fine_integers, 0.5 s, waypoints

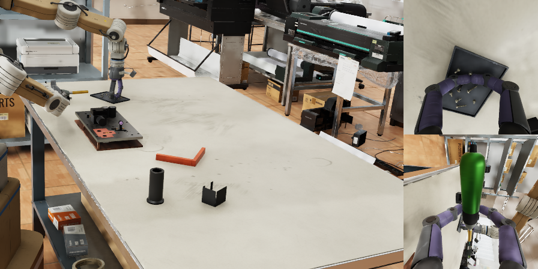R 307 114 850, -27 95 -15, -8 13 99, 27, tips 0 -22 146, 0 22 146. L 501 415 761, 0 1 -100, -26 -97 0, 0, tips 0 7 129, 0 -7 130. Base. Camera 806 -1965 1457, 3 94 -33, 100 0 8
30742,11429,84962,3610,-22416,-19390,2684,0,-2180,14554,0,2164,14593,50076,41526,76066,-31091,4148,27,0,0,713,12924,0,-681,12988,0,0,0

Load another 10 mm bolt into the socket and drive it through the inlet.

30764,11456,85019,3608,-22412,-19393,1184,0,575,13270,0,-1783,12444,50078,41539,76579,-31091,4173,56,0,0,492,12827,0,-53,12716,-2,6,0
